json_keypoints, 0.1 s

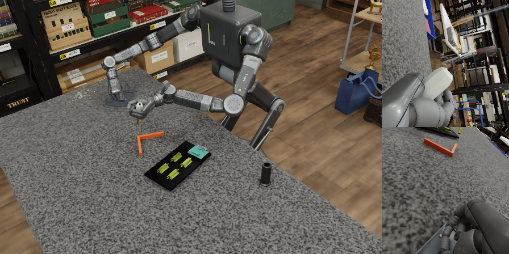R 496 -340 18, -18 11 -98, 52 85 0, 0, tips 18 39 106, 19 52 108, 6 43 69, -10 40 62, -21 39 56. L 669 49 257, 81 -52 25, -58 -72 37, 0, tips 34 -65 102, 20 -41 64, 6 -39 65, -10 -35 60, -22 -33 58. Base. Camera 1222 1295 1155, -46 -64 -61, -78 62 -5
{"right": {"points": [518.2, -352.8, 135.1, 490.9, -348.4, 17.9, 501.3, -331.4, 17.8], "thumb": [17.7, 39.3, 105.8], "index": [19.1, 51.8, 107.6], "middle": [6.4, 43.4, 69.1], "ring": [-9.9, 40.4, 61.6], "little": [-21.0, 39.1, 56.1]}, "left": {"points": [571.9, 111.6, 226.8, 663.7, 41.4, 261.0, 675.3, 55.9, 253.5], "thumb": [34.5, -64.6, 101.9], "index": [20.4, -40.8, 64.3], "middle": [5.5, -39.1, 64.9], "ring": [-9.8, -35.1, 60.4], "little": [-22.1, -33.1, 58.0]}, "base": [0.0, 0.0, 0.000]}

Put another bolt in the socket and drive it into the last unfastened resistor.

{"right": {"points": [519.9, -353.1, 147.5, 492.6, -348.6, 30.4, 503.0, -331.5, 30.3], "thumb": [18.7, 47.3, 101.8], "index": [21.1, 43.8, 102.6], "middle": [6.4, 44.4, 67.1], "ring": [-9.9, 41.5, 60.5], "little": [-21.0, 40.1, 54.1]}, "left": {"points": [572.0, 111.4, 227.5, 663.8, 41.2, 261.0, 675.5, 55.7, 253.5], "thumb": [34.3, -64.9, 102.0], "index": [20.8, -47.0, 57.5], "middle": [5.0, -47.1, 59.9], "ring": [-10.8, -43.1, 55.4], "little": [-21.9, -39.1, 50.0]}}
